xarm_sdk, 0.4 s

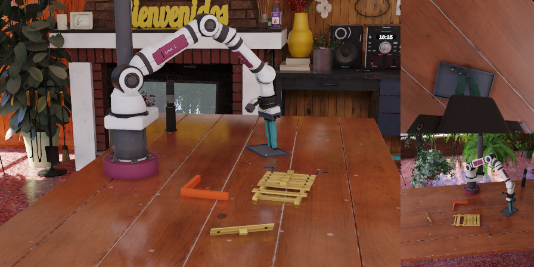R 412 312 26, 11 9 -99, 65 -76 0, 10. Camera 556 -1611 514, -20 95 -23, 98 20 -1
arm.set_servo_cartesian([412.0, 311.8, 25.7, 180.0, -8.1, 40.5])
arm.set_gripper_position(103)

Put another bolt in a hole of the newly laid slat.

arm.set_servo_cartesian([411.8, 311.7, 16.9, 179.9, -8.4, 39.3])
arm.set_gripper_position(105)
